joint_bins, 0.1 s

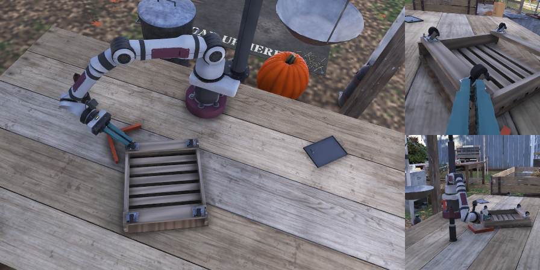R joints 54 76 62 -4 133 -20, 337 -179 80, 15 95 -26, 99 -15 1, 6. Camera 806 200 986, -54 -13 -83, -33 94 7

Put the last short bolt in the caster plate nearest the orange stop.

128 128 128 128 128 128 1
